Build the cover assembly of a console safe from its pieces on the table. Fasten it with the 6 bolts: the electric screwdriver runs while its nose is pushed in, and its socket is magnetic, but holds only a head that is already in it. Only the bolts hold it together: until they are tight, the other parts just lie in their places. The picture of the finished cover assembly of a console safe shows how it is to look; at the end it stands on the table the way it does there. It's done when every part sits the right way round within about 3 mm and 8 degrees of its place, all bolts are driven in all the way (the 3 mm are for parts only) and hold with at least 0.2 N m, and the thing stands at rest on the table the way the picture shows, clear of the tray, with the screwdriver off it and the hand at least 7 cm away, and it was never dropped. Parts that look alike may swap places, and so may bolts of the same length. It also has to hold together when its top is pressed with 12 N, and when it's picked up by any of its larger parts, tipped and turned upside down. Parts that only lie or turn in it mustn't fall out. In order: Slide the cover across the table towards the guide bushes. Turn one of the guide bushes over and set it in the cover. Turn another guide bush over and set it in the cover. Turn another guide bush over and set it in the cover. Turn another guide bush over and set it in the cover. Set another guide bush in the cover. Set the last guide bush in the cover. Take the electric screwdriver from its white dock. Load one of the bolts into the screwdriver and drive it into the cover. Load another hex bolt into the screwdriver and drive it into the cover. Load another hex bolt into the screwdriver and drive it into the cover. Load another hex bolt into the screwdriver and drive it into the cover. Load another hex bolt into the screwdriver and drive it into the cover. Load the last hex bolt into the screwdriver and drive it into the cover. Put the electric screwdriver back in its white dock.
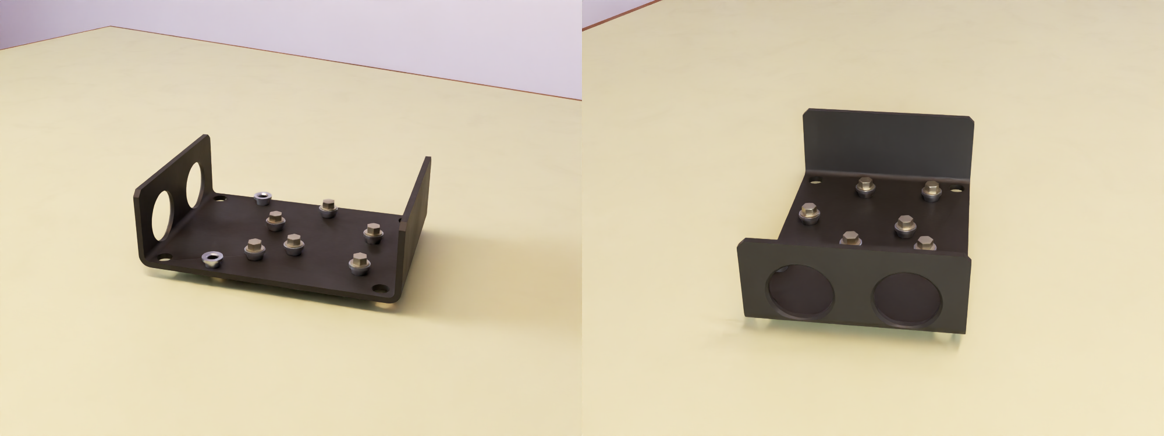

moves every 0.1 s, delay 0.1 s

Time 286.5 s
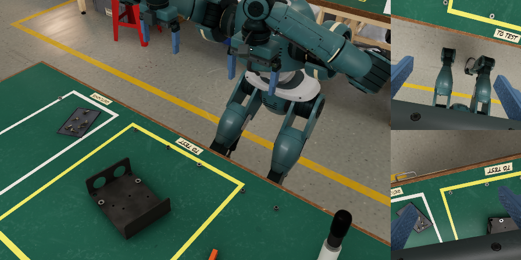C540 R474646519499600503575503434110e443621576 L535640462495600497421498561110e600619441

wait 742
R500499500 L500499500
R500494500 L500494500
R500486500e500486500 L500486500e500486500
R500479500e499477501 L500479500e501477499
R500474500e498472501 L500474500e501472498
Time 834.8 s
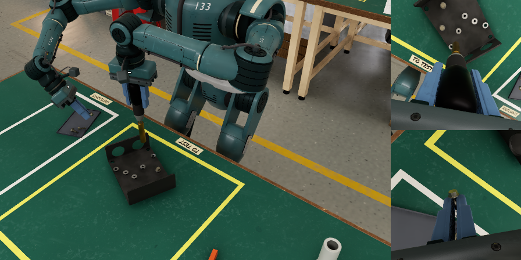C540 R416698499566573484502477403005e384639581 L455652463497600496405498530036e522607433

R514489482500515473500 L457486525501500501500
R514488481500514473500e504514496 L459486525
R514488482501512472500 L461485525
R514488482501511471500 L464484524
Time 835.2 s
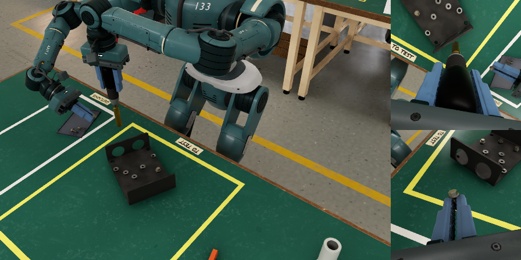C540 R423691490585542468472483405005e386646579 L437646474497600497405498530036e504603444

R514489482502509472500 L468486521
R511489485502507476500 L474489516
R509491489501506480500 L482493511
R506495492501504486500 L490497506
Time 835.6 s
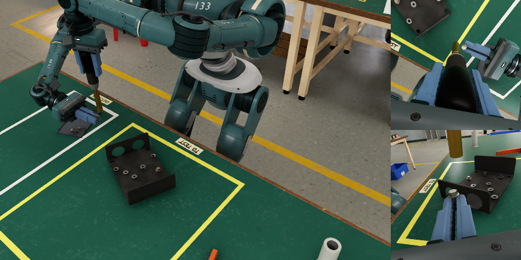C540 R427684482590508457457500410005e389655576 L424641482497600497405498530036e493600454

R504498495501502491500 L496500502
R501499498500501496500 L499501500
L500501500
hold
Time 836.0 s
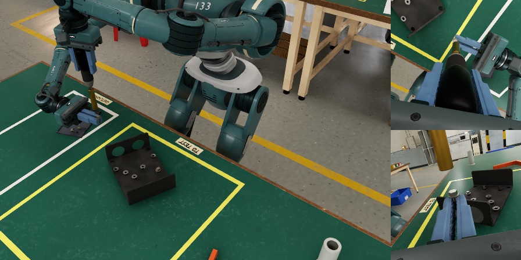C540 R428683480589498454454506411005e390657576 L422641483496600497405497530036e493600455

R501500500 L501500500
hold
hold
hold
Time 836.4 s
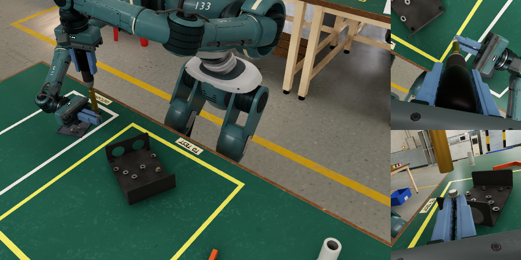C540 R428683480589498454455506411005e390657576 L422641484496600497405497530036e493600455

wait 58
L500500500
L501502500
L501505500
L501508500
L501510500
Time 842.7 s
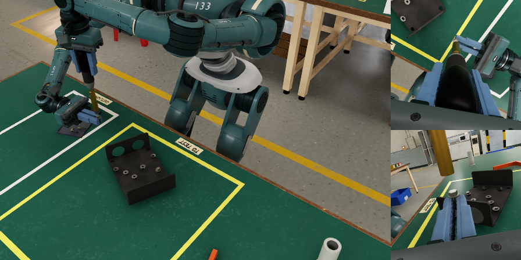C540 R428683480589498454455506411005e390657576 L422643484496600497405497530036e493602454

L501510499
L500508499
L500506499
L500505500
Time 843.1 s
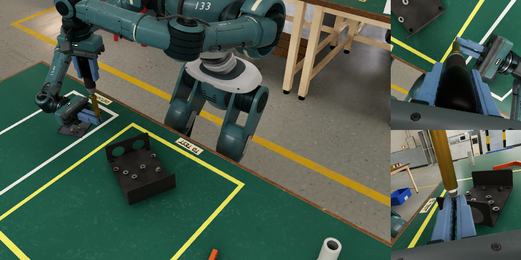C540 R428683480589498454455506411005e390657576 L422648483496600497405497530036e493604453

L500504500
L500505500
L500506500
L500506500
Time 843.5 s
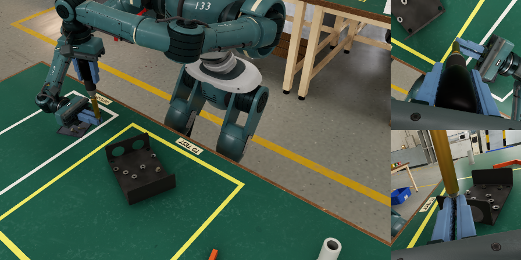C540 R428684480589499454454506411005e390657576 L422649483496600497405497530036e493604453

L500506500
hold
L500504500
hold
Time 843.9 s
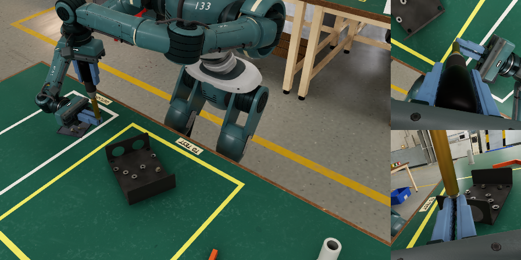C540 R428684480589499454454506411004e390657576 L422650483497600497405498530036e493605453

hold
L500500500
L499499500
L499499500
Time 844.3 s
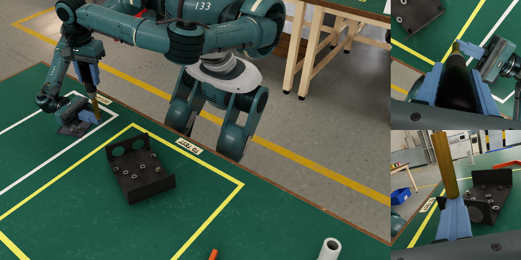C540 R428683480589499454454506411000e390657576 L422650483497600497405498530036e493605453

L499499501
L500499500
L500499500
hold
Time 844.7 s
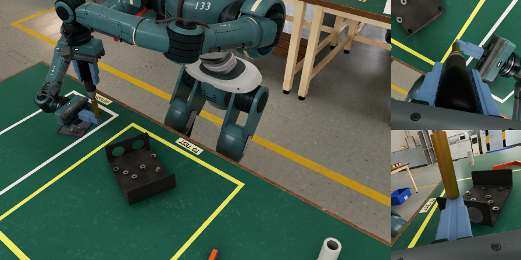C540 R428683480589498454455506411000e390657576 L422650483496600497405498530036e493605453

hold
hold
hold
hold
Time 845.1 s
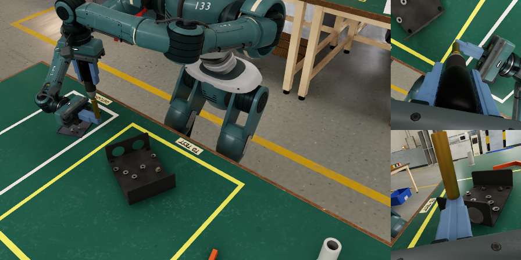C540 R428683480589499454455506411000e390657576 L422650483496600497405497530036e493605453

hold
hold
hold
L500499500
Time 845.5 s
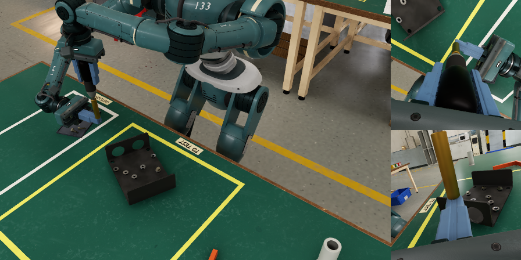C540 R428683480589499454455506411000e390657576 L422650483496600497405497530036e493605453

hold
hold
hold
hold
